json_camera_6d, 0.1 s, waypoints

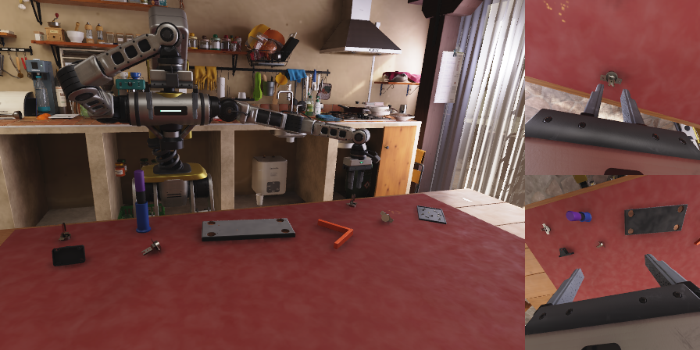R -255 -173 929, -3 96 29, 95 -6 30, 110. L 385 45 1355, -4 96 28, -92 8 -39, 32. Base. Camera 1274, 3 -96 -29
{"right": {"position": [-0.255, -0.173, 0.929], "rotation": [-0.302, -0.284, 0.910, 0.953, -0.061, 0.297], "gripper": 0.110}, "left": {"position": [0.385, 0.045, 1.355], "rotation": [0.391, 0.273, -0.879, -0.920, 0.075, -0.385], "gripper": 0.032}, "base": [0.000, 0.000, 0.000]}

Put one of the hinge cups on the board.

{"right": {"position": [-0.256, -0.172, 0.929], "rotation": [-0.302, -0.285, 0.910, 0.953, -0.061, 0.297], "gripper": 0.110}, "left": {"position": [0.385, 0.050, 1.356], "rotation": [0.389, 0.261, -0.883, -0.920, 0.075, -0.384], "gripper": 0.032}, "base": [0.000, 0.000, 0.000]}
